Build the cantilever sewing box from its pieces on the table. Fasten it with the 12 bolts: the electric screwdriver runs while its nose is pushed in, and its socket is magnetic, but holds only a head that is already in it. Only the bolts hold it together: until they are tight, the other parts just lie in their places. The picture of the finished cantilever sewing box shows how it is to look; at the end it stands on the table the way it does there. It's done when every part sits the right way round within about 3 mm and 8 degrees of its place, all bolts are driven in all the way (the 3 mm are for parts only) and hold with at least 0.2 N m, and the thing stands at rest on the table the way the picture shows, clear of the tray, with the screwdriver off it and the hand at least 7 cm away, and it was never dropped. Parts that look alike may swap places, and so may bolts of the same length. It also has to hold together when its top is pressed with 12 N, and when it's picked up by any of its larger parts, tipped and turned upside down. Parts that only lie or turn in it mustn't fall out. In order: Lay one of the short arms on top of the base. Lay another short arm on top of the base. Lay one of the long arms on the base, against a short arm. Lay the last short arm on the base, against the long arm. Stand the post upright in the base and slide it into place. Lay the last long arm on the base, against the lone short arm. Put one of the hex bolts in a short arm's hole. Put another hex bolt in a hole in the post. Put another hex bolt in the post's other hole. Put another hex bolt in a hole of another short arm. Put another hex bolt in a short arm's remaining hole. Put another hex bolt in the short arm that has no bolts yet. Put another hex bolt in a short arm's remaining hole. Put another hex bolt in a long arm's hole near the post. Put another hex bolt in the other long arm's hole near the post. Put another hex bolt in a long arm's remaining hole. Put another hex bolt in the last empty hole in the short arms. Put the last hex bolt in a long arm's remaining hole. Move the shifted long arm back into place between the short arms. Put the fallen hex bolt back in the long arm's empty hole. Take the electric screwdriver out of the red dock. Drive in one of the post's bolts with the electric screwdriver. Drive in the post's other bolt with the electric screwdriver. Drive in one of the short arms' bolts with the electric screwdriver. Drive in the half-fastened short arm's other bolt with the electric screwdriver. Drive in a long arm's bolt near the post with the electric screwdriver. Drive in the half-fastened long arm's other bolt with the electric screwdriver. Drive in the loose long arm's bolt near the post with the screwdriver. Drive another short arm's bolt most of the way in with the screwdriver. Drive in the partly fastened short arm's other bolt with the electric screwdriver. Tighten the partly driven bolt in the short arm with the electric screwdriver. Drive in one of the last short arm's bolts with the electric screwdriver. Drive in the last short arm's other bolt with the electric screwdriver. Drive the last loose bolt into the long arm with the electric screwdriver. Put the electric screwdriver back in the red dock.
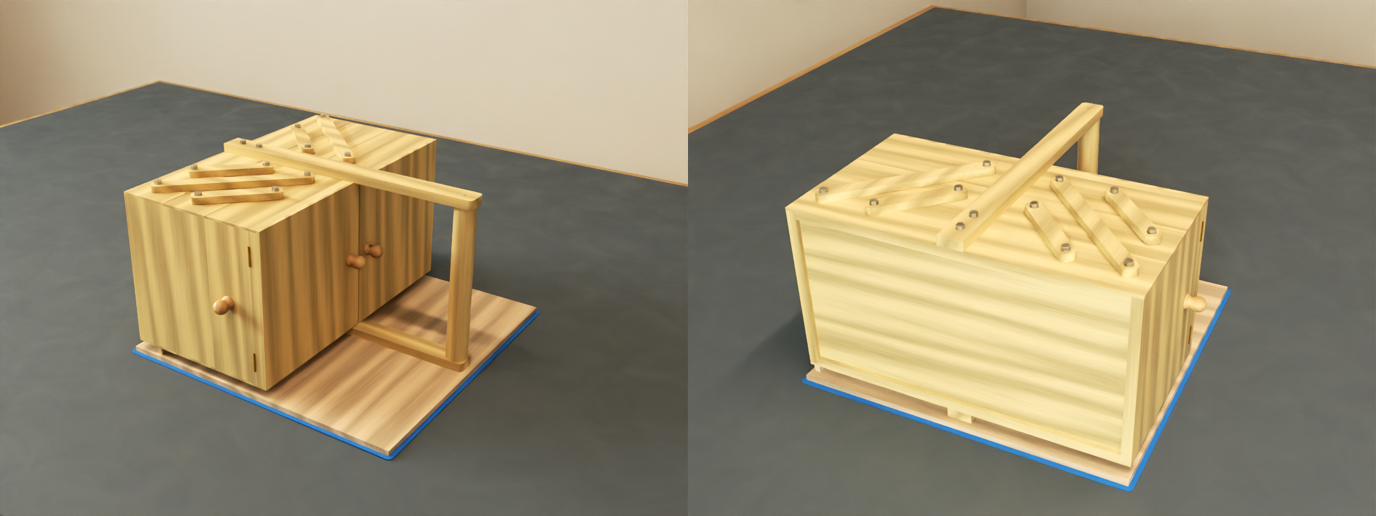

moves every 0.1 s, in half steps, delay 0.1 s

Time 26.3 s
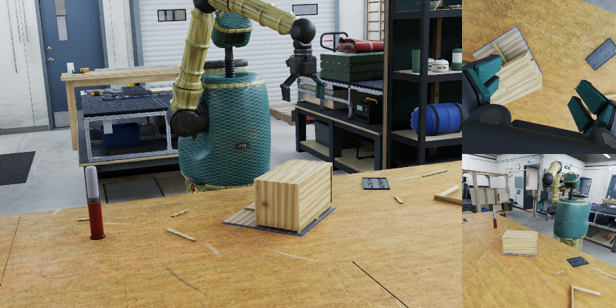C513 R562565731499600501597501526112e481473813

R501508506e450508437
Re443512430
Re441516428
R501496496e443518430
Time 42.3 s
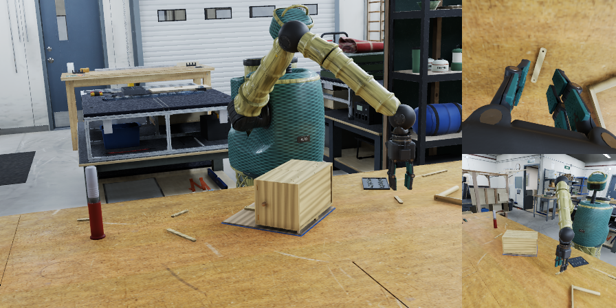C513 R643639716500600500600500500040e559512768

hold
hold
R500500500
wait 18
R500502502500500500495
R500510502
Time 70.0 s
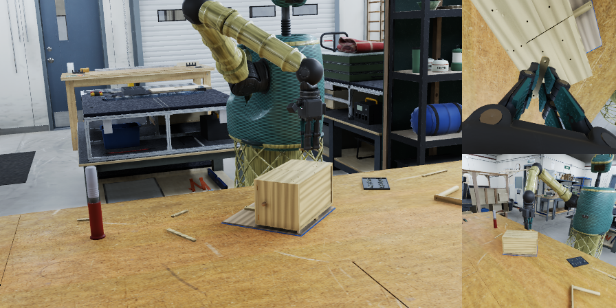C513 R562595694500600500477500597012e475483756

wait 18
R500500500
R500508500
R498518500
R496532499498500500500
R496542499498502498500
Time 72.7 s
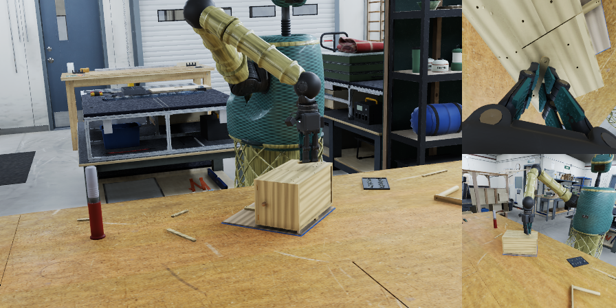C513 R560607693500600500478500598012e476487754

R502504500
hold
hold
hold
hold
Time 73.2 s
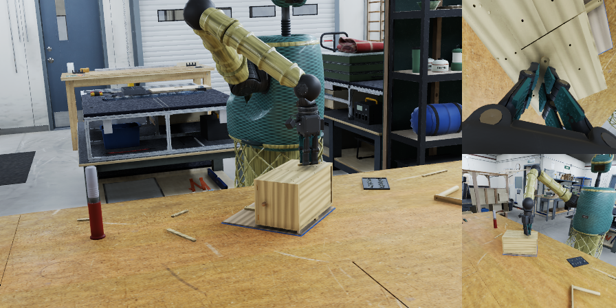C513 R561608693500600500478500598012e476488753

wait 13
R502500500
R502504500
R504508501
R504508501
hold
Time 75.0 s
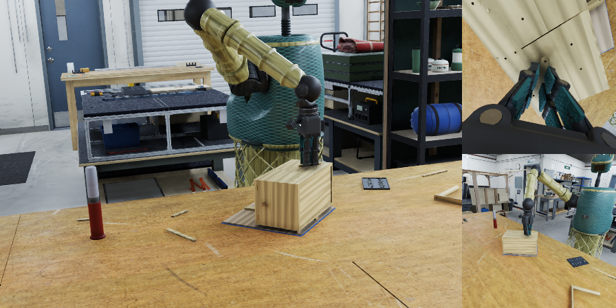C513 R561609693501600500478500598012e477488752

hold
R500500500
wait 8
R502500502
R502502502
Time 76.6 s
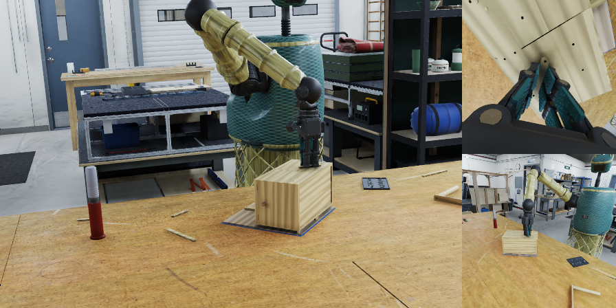C513 R561610693500600500478500598012e477489752

R500504500
R502502498
hold
R504504501
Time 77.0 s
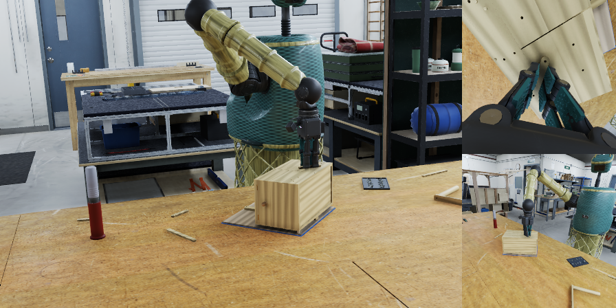C513 R561610693500600500478500598012e477489752

hold
hold
R502504502
hold
R500504502
R500504500
R498504500
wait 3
R500504500
hold
Re611410531
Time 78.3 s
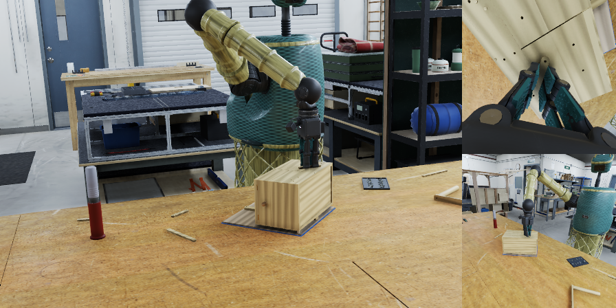C513 R561610693501600500478500598012e477489752

hold
hold
hold
hold
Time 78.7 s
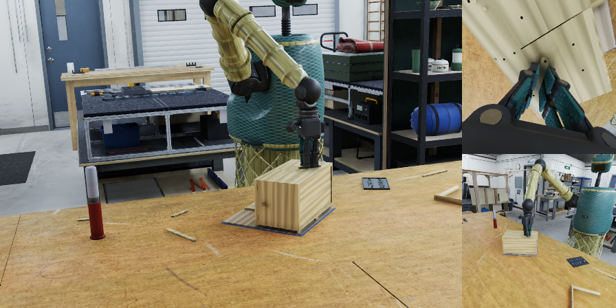C513 R561610693500600500478501598012e490478756

hold
hold
hold
hold
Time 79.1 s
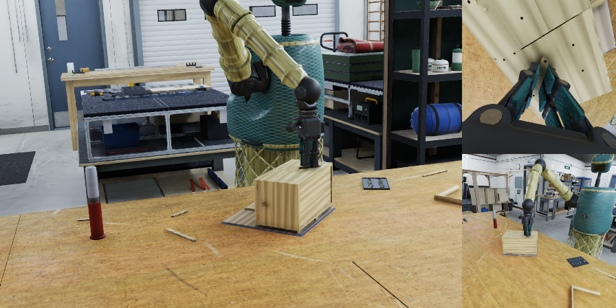C513 R561610693501600500478500598012e490478756

hold
hold
hold
R502502500
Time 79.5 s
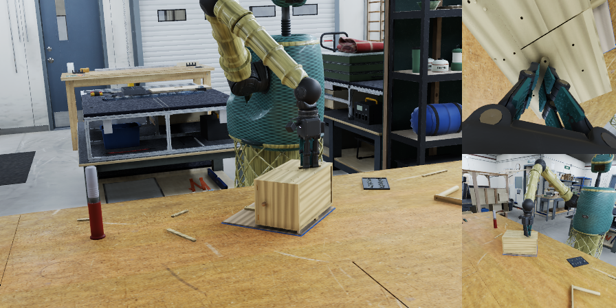C513 R561610693501600500478500598012e490478756

hold
R504502501
hold
R504502501
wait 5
Re531482508
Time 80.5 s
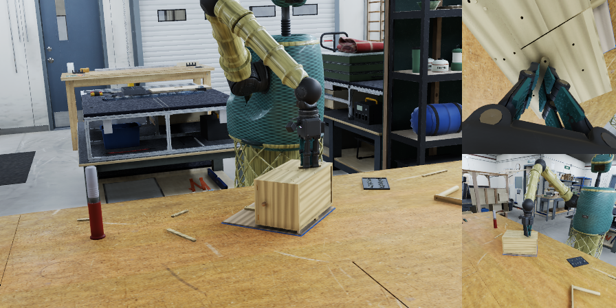C513 R561610693501600500478500598012e491477756

hold
hold
hold
hold
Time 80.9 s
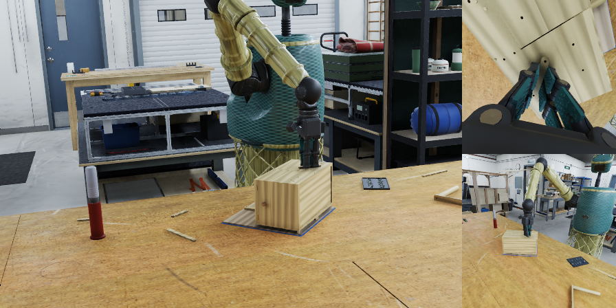C513 R561610693500600500478500598012e494475757

hold
hold
hold
hold
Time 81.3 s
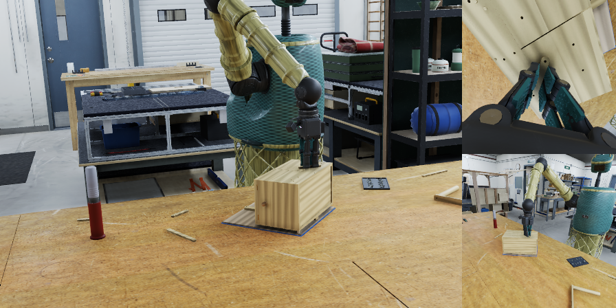C513 R561610693501600500478500598012e494475757

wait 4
R502500500
R500500500
R498500500
R498502500
hold
hold
hold
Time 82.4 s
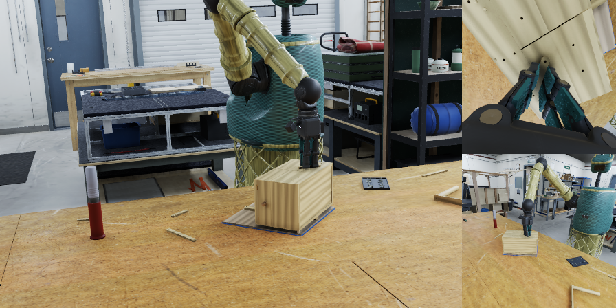C513 R561610693501600500478500598012e494475757

hold
hold
hold
Re526486505
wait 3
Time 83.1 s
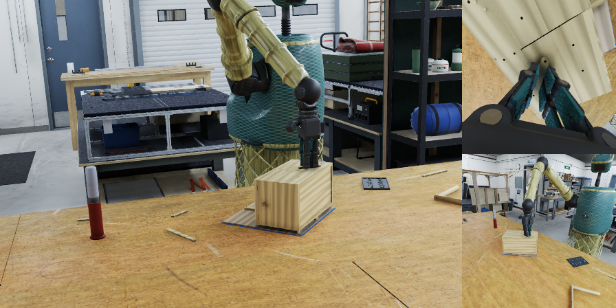C513 R561610693501600500478500598012e496474758

hold
hold
hold
hold
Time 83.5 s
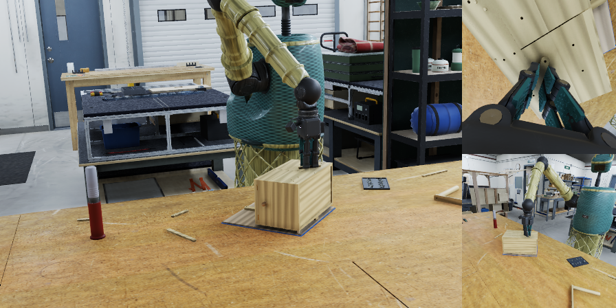C513 R561610693501600500478500598012e497474758

hold
hold
hold
R500500500
R500500500500500502514
R500500500500500502506
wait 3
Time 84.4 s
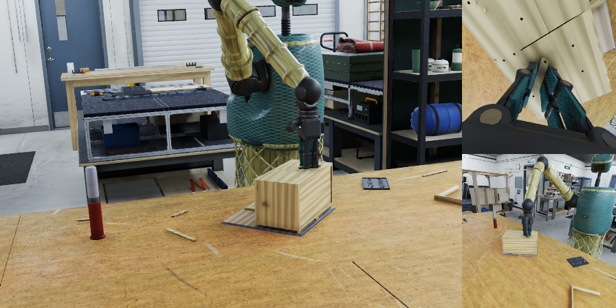C513 R561611693500600500478500598017e497473758

R500492502
R500484502
R500474502
R500468502
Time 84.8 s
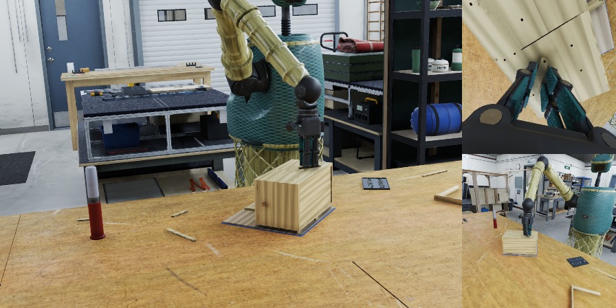C513 R561609693500600500478500598018e497472758

R500470502
R502478502500500500508
R502488500
hold
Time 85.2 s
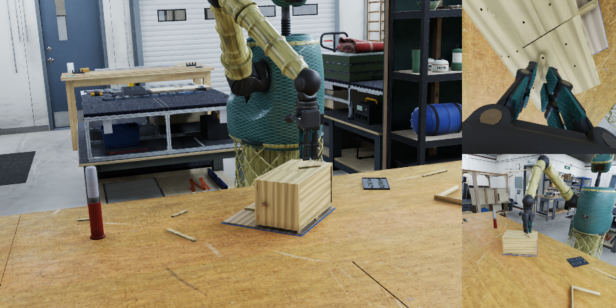C513 R561603693500600500478500598024e495470761

hold
hold
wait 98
R496500501 B500500495
R482500502500502500500 B500500484
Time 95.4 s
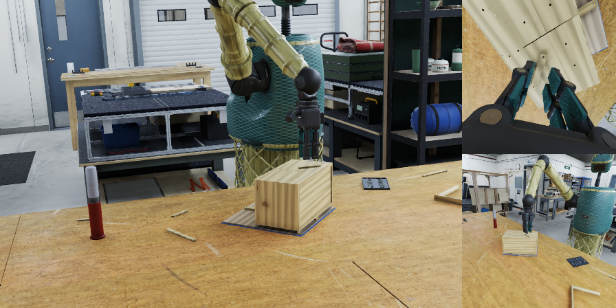C513 R561603693500600500478500598026e495470761

R455498502500506500500 B500500471
R433498503500510500500 B500500459
R424498508500512500500e445496521 B500500448
R428500511500510500500 B500500438
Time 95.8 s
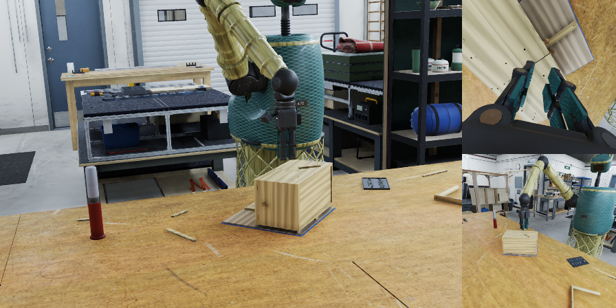C513 R537603695500600500490500599026e480469769

R436498514500508500500 B500500431
R448498515500508500500 B500500426
R462498515500506500500 B500500423
R476498513500504500500 B500500423
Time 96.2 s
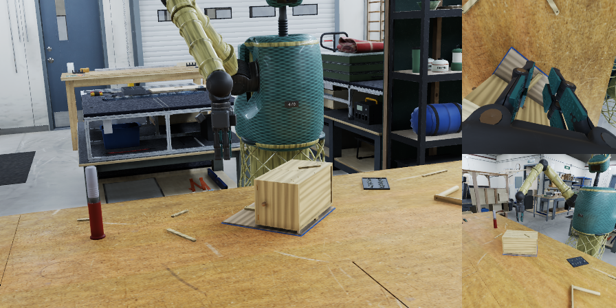C513 R485603708500600500517500599026e448468794

R489500507 B500500426
R504500499500500502500 B500500431
R520498488500498502500 B500500438
R533498480500494502500 B500500447
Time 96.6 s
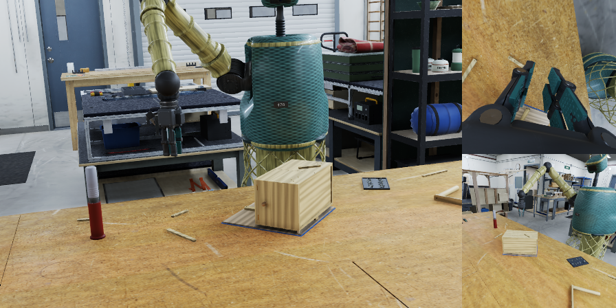C513 R443603731500600499539500592026e428468822

R542500471500492500500 B500500459
R549500462500492500500 B500500471
R557500453500490500500 B500500484
R563500450502490500500
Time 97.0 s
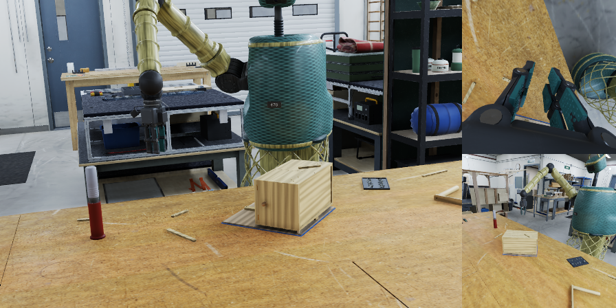C513 R431603741500600499547500589026e424468834

R560500456500490500500
R543498467500492502500
R522498485
R509498493
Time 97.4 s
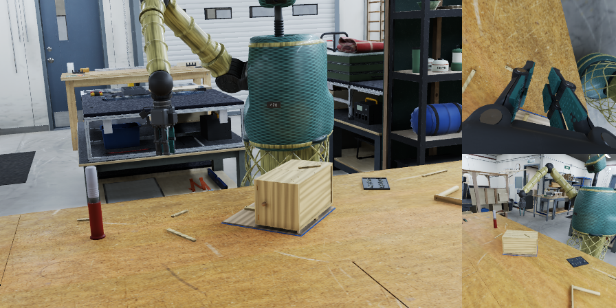C513 R441603733500600500541500591026e429469826

R504500497
hold
hold
R500498502
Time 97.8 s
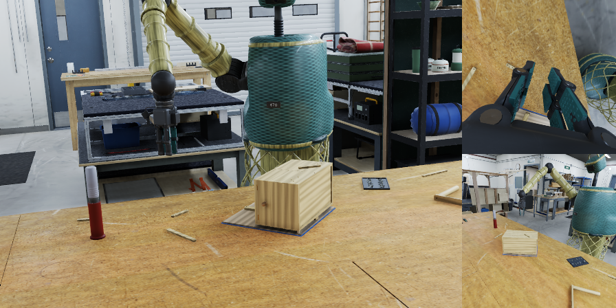C513 R442603731499600500541500591026e430469825

hold
R502500500
R502500498
hold
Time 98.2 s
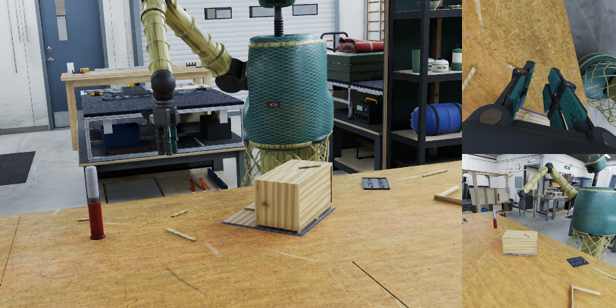C513 R442603732500600500541500591026e430469825

hold
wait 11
R500498500
R500492500
R498486500
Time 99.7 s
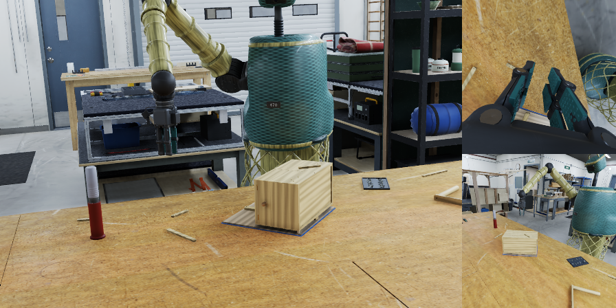C513 R442603731500600500541500591026e430469825

R492484499500498500500
R485488494500496500500
R471496488500494500500
R460510483500492500500
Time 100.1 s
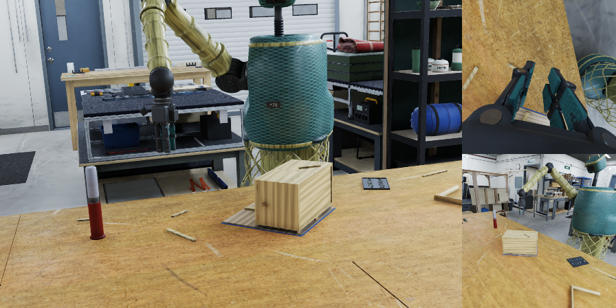C513 R440600731500600500539500592026e429469826

R447524477500490500500
R435534471500488500504
R430538468500486500500
R425540470500484500500
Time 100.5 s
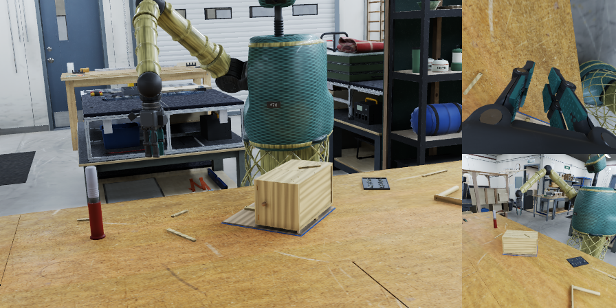C513 R429604726500600500533500595028e423476824

R423540474500484502500
R423540474498486502506
R423542470498486502500
R424544468500484500503
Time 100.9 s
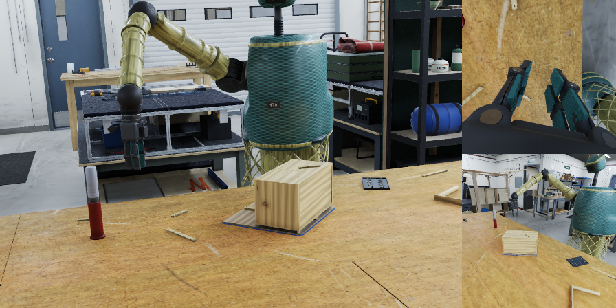C513 R413613720500600500522500598037e416488820

R426548466500484500500
R428548466498486502500
R426546468498486502500
R425544470498486502500e479574479
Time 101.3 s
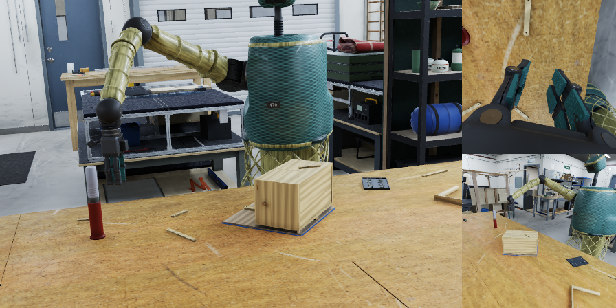C513 R396623713500600501511499599040e410503815

R429542470498486502500
R437542472498486502500
R451538475500488502500
R462532481500492502500
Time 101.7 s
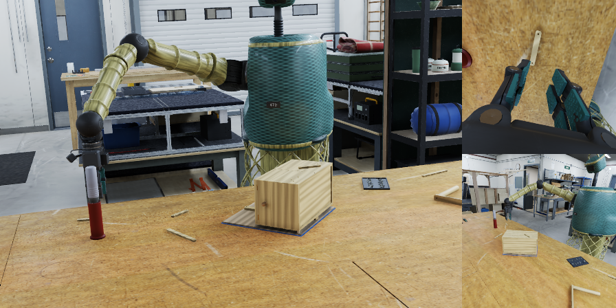C513 R381632707500600501500499600040e407519810

R476524487
R487518494498498500500
R496512497
R500504498
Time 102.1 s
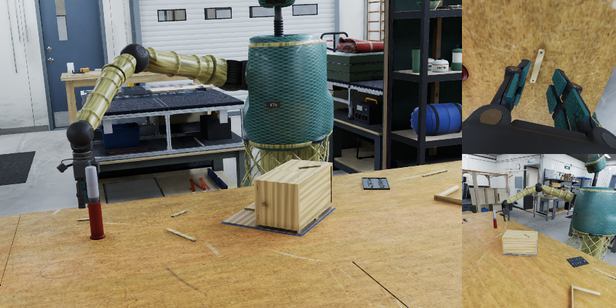C513 R375638704500600501496499600040e407527806

R504500499500500502500
hold
hold
hold
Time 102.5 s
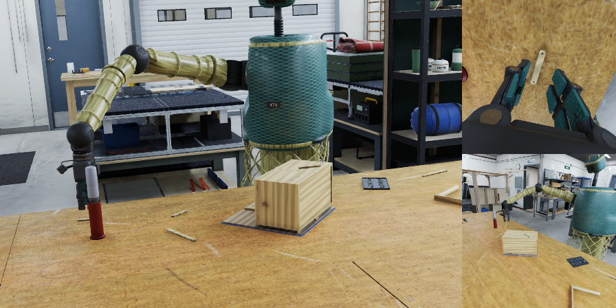C513 R375639704500600500496500600040e407528806

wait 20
R500502500500500500496
R500508500
R500516498500500500486
R501526496
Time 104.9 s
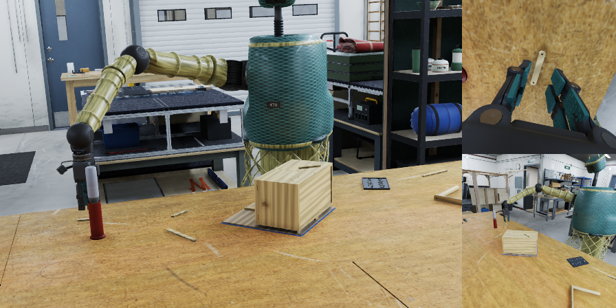C513 R374640704500600500496500600036e407528806

R499534496
R499536496500500500496
R500532498
R502522500
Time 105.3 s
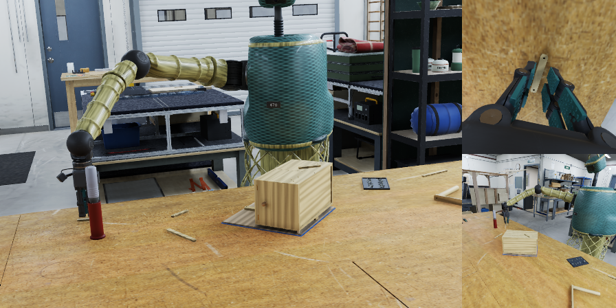C513 R374647703500600501496499600022e408534804

R502512502
hold
hold
hold
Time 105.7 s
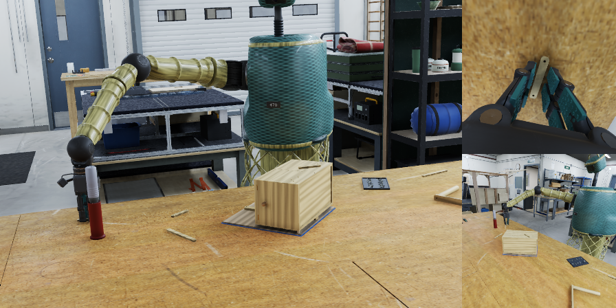C513 R374650703500600501496499600022e408536803

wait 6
R502500500500500500478
hold
hold
hold
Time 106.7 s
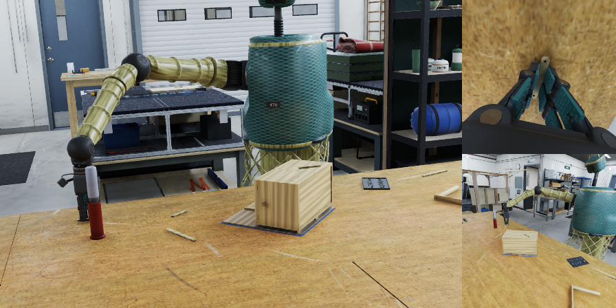C513 R374650703500600501496499600012e408536803

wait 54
R500496500
R500492500
R502486500
R504476501500496500500
R508466499500490502500
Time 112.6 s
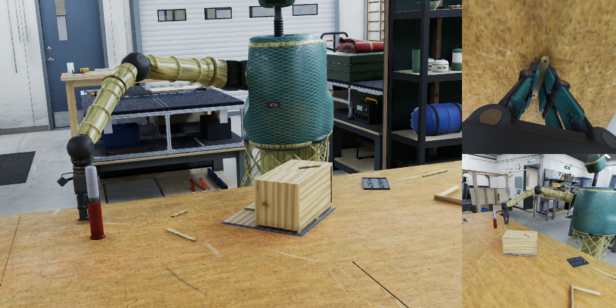C513 R374649703500600501496499600012e408535803

R513458496500484502500
R517454494500480502500
R523456497500474502500
R527456497499468504500e498466514
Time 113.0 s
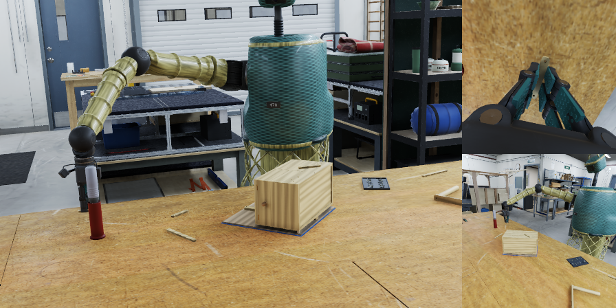C513 R376641702499600500485500599012e408529805

R531454498501464506500
R531452496501464508500
R533452494501464510500
R535452495501464510500
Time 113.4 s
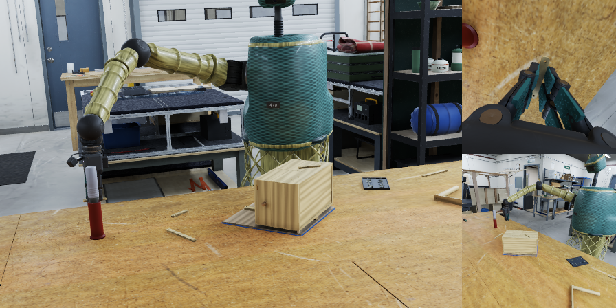C513 R382631701494600499461499592012e409520807

R533450494503464510500
R531450496502466512500
R531452494502468514500
R531452494504468517500e520458503
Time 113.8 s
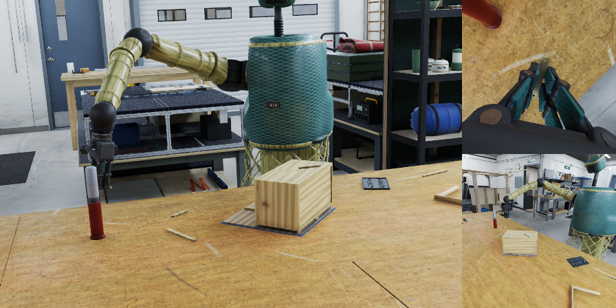C513 R389621700486599498438493578012e412511809

R529450494504470519500
R527450493504470519500
R529448494503472521500
R531448494505474523500
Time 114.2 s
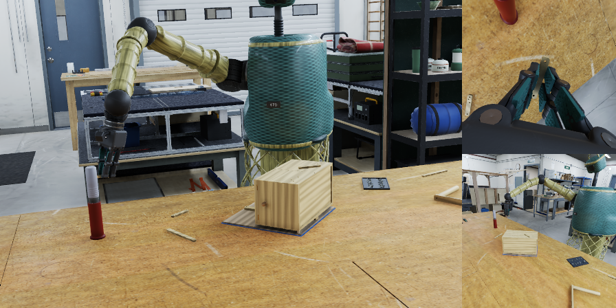C513 R395611699474597495423483562012e417501809

R533450492505474525500
R531452492507476525500
R531452492507478527500e548458490
R529450492506480529500
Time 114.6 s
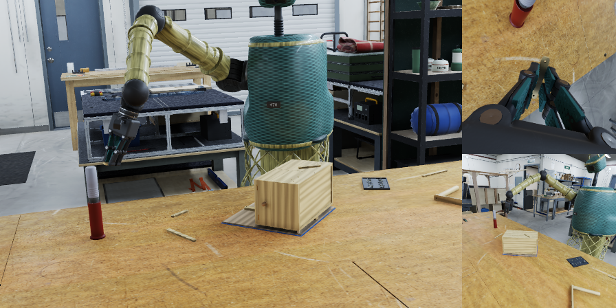C513 R401600697459591492417467545012e426490808

R531448492506482529500
R535448493506484531500
R535450495506484533500
R533450494506486533500
